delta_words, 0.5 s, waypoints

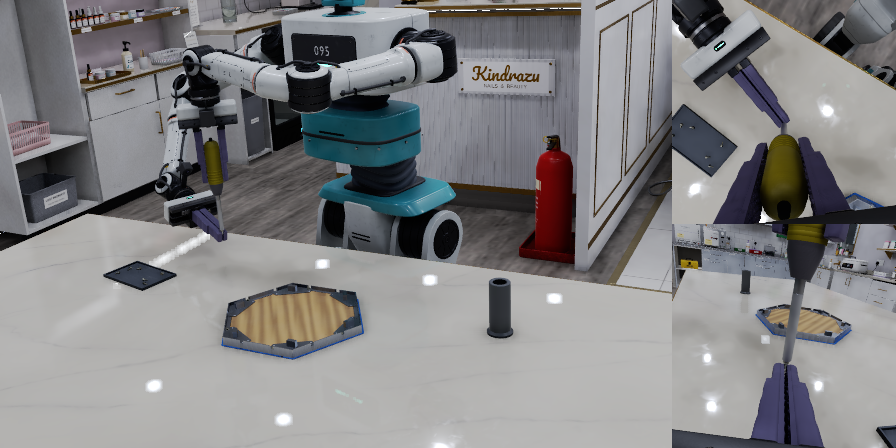R -317 656 1822, 57 24 -79, -81 0 -58, 2. L -310 511 1813, 0 100 0, 99 0 14, 34. Base. Camera 721, -2 34 94, 100 7 0

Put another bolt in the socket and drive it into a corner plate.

R up 2 near 1 tipaway 0 close 2 L right 2 down 7 tipaway 0 close 10 B500500500
